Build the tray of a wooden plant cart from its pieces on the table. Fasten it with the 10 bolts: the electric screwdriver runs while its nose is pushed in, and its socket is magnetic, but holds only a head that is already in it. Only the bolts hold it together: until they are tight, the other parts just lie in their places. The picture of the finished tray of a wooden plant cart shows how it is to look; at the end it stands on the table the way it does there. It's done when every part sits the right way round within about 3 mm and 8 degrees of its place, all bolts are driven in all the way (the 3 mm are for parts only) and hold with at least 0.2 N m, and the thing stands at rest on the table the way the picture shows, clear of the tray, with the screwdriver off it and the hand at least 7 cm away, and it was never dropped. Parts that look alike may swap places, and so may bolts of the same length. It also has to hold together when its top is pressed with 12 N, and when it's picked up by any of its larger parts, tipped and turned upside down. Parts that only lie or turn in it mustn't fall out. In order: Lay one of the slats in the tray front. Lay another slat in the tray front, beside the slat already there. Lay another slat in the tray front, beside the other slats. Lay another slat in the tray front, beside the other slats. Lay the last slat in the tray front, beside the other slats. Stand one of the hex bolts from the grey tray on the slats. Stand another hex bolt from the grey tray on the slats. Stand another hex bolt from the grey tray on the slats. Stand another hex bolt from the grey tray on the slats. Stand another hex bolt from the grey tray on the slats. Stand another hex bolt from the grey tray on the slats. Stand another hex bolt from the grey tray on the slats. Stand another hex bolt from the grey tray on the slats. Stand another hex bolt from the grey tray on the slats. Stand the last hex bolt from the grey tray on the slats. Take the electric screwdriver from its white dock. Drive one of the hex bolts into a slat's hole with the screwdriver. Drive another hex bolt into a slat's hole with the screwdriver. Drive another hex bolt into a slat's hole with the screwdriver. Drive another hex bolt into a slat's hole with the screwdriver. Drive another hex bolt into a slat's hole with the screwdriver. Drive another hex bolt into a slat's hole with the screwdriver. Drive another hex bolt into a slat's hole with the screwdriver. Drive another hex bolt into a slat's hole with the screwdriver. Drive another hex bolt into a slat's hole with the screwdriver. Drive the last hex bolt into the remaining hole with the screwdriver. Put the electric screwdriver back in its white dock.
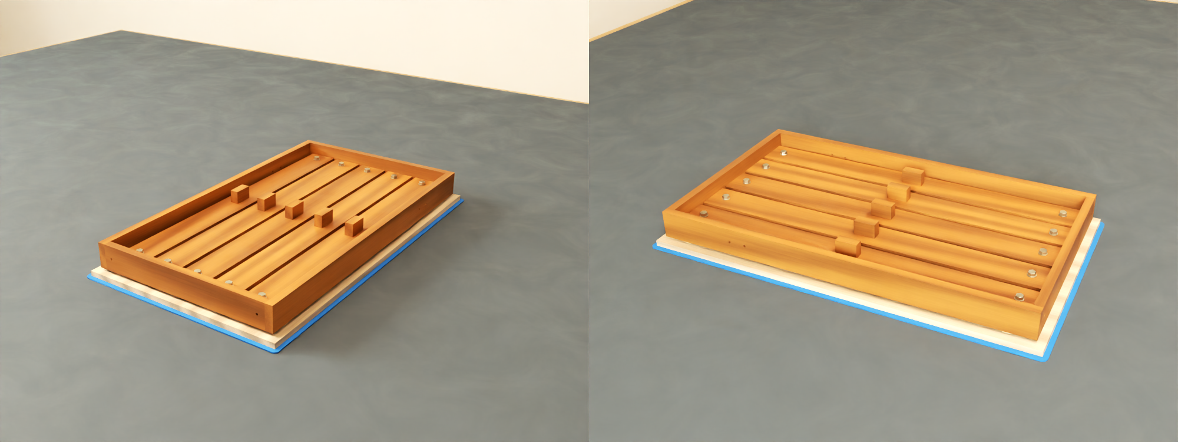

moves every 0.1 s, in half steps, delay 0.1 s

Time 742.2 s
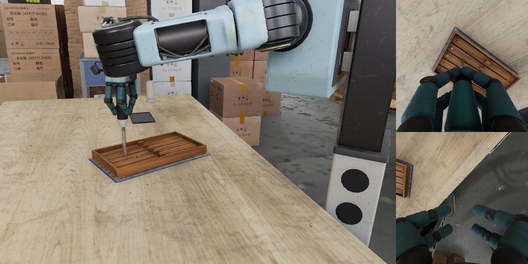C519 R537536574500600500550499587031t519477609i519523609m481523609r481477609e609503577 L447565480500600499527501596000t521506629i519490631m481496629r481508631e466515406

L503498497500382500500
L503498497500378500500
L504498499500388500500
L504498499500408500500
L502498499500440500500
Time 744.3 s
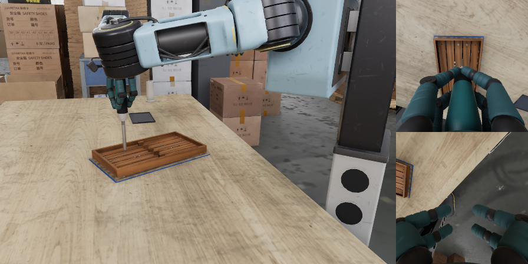C519 R537536574500600500550499587031t519477609i519523609m481523609r481477609e609503577 L447560481501600499438501578000t521506629i519490631m481496629r481508631e466516407

hold
L503492500
hold
hold
hold
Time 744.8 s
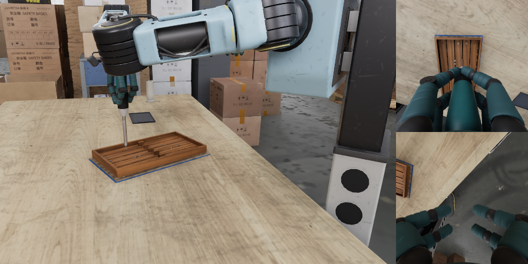C519 R537536574500600500550499587031t519477609i519523609m481523609r481477609e609503577 L447557481501600499438501578000t521506629i519490631m481496629r481508631e466515408

hold
hold
hold
hold
hold
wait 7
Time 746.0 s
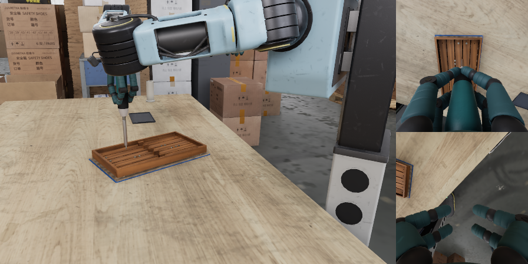C519 R537536574500600500550499587031t519477609i519523609m481523609r481477609e609503577 L447557481501600499438501578000t521506629i519490631m481496629r481508631e466515408

hold
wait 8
L502496490
L498496480
L496498459
L490498437
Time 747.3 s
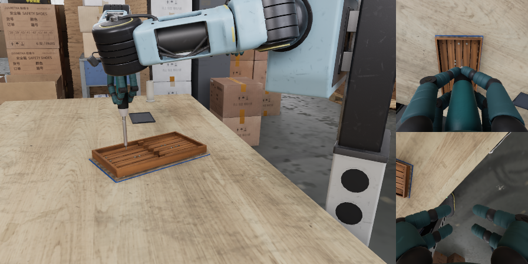C519 R537536574500600500550499587031t519477609i519523609m481523609r481477609e609503577 L447557481501600499438501578000t521506629i519490631m481496629r481508631e466515407

L487498421
L484496415
L489496427
L494498447
L498498467
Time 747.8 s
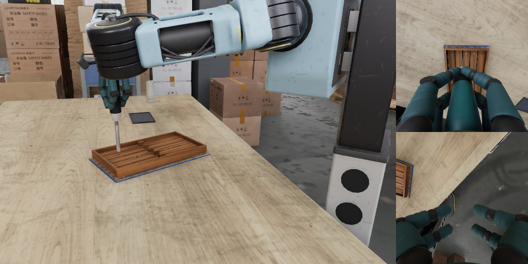C519 R537536573500600500550499587031t519477609i519523609m481523609r481477609e609503577 L445557467501600500438500578000t521506629i519491631m481496629r481508631e467514395

hold
hold
hold
hold
hold
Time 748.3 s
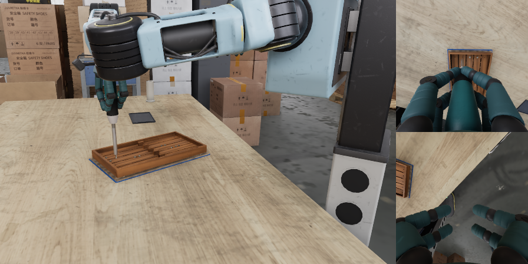C519 R536536573500600500549499587031t519477609i519523609m481523609r481477609e609503577 L444557463501600499438501578000t521506629i519491631m481496629r481508631e468514391

hold
hold
hold
hold
hold
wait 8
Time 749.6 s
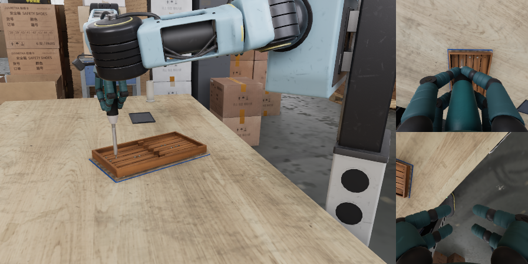C519 R537536573500600501550499587031t519477609i519523609m481523609r481477609e609503577 L444557463501600499438501578000t521506629i519491631m481496629r481508631e468514391

hold
hold
hold
hold
hold
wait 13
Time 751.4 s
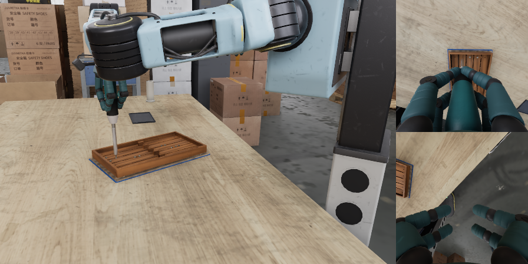C519 R537536573500600501550499587031t519477609i519523609m481523609r481477609e609503577 L444557463501600499438501578000t521506629i519491631m481496629r481508631e468514391

hold
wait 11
L500500497
L498504494
L498510494
L499514496
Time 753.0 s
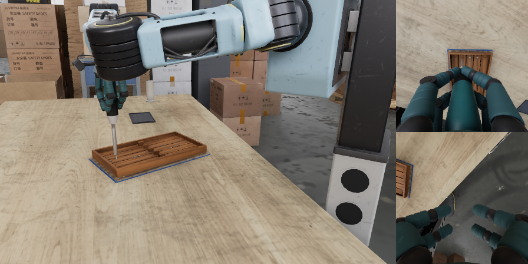C519 R537536573500600501550499587031t519477609i519523609m481523609r481477609e609503577 L444558463501600499438501578000t521506629i519491631m481496629r481508631e468514391

L500514497
L502514499
L502510499
L502508499
hold
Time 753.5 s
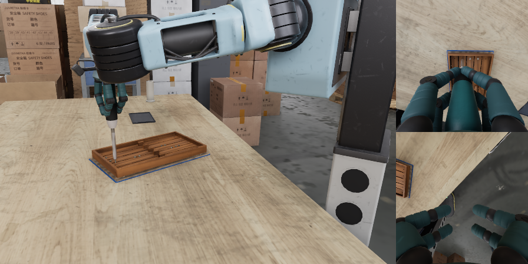C519 R537536573500600501550499587031t519477609i519523609m481523609r481477609e609503577 L443561463501600499438501578000t521506629i519491631m481496629r481508631e468515391

hold
hold
hold
hold
hold
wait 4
